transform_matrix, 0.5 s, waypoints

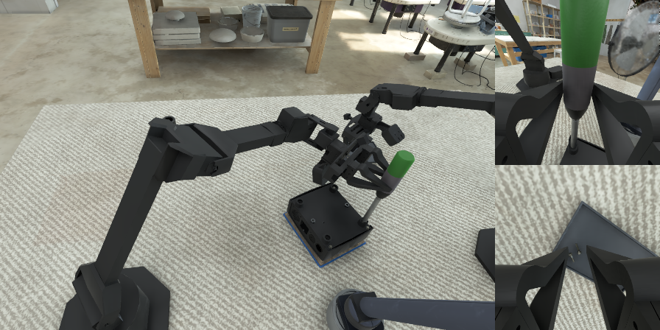R 470 -177 41, 7 4 -100, 57 -82 1, 22. L 184 -81 216, -76 -63 -13, -64 77 2, 32. Camera -121 261 625, 67 -13 -73, -14 -99 5
right matrix: 0.820 0.568 0.068 0.470 0.567 -0.823 0.040 -0.177 0.079 0.006 -0.997 0.041; gripper: 0.022
left matrix: -0.093 -0.642 -0.761 0.184 -0.097 0.766 -0.635 -0.081 0.991 0.015 -0.134 0.216; gripper: 0.032

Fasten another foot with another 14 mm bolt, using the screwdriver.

right matrix: 0.820 0.568 0.067 0.470 0.567 -0.823 0.039 -0.177 0.077 0.006 -0.997 0.041
left matrix: -0.090 -0.647 -0.757 0.187 -0.098 0.762 -0.640 -0.081 0.991 0.017 -0.132 0.216; gripper: 0.027
